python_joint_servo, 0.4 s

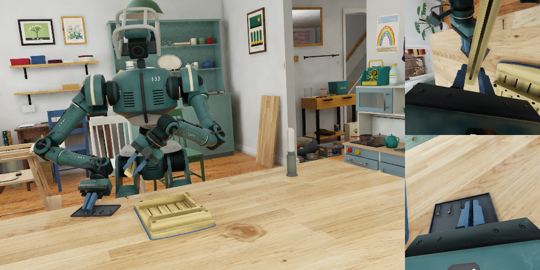R joints 26 43 -70 110 -22 -74 -87, 482 -220 18, 84 -22 -49, -26 -97 0, 6. L joints 43 11 -41 87 69 -80 47, 484 -55 139, 0 -70 -71, 0 71 -70, 27. Torso joints 385. Base. Camera 1741 74 447, -98 11 -16, 12 99 -8
right.servo_j([0.457, 0.755, -1.214, 1.912, -0.385, -1.287, -1.518])
right.gripper.move(0.006)
left.servo_j([0.754, 0.200, -0.721, 1.521, 1.198, -1.394, 0.826])
left.gripper.move(0.027)
torso.move(0.385)
base.move(0.000, 0.000, 0.000)

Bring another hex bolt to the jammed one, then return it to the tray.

right.servo_j([0.466, 0.802, -1.164, 1.987, -0.281, -1.267, -1.507])
right.gripper.move(0.000)
left.gripper.move(0.000)
